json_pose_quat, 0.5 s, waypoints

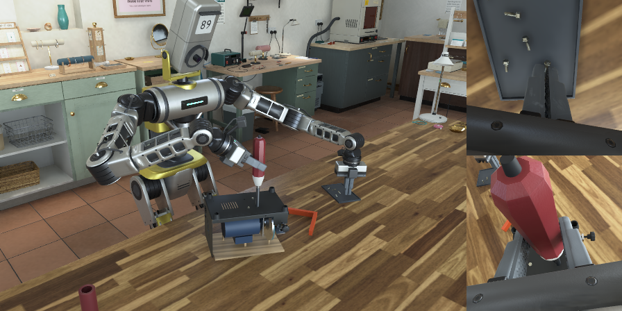R 503 -64 1051, 30 77 -57, 93 -37 0, 33. L 497 449 785, 0 -1 -100, 67 74 -1, 2. Base. Camera 1279 -859 1531, -69 62 -38, 67 75 0
{"right": {"position": [0.503, -0.064, 1.051], "rotation": [0.262, -0.732, -0.497, -0.385], "gripper": 0.033}, "left": {"position": [0.497, 0.449, 0.785], "rotation": [0.001, 0.359, 0.933, -0.004], "gripper": 0.002}, "base": [0.000, 0.000, 0.000]}

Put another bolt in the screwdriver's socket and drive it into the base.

{"right": {"position": [0.504, -0.063, 1.045], "rotation": [0.262, -0.732, -0.498, -0.384], "gripper": 0.024}, "left": {"position": [0.500, 0.379, 0.814], "rotation": [-0.025, 0.147, 0.977, -0.155], "gripper": 0.004}}
